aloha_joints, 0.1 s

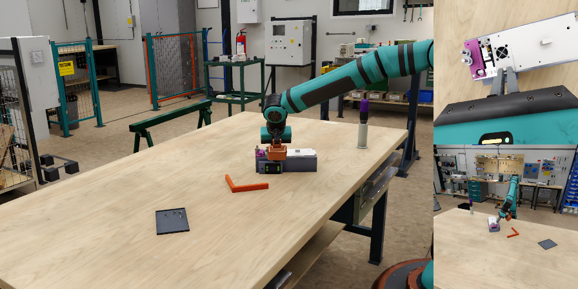R joints 2 3 112 -31 58 -99, 688 -114 839, 16 -42 -89, -93 -37 1, 7. Base. Camera 182 1325 1361, 45 -84 -30, -89 -45 -5
[0.028, 0.049, 1.958, -0.533, 1.010, -1.729, 0.07, 0.000, 0.000, 0.000]

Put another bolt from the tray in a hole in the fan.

[0.028, 0.048, 1.959, -0.533, 1.011, -1.729, 0.19, 0.000, 0.000, 0.000]
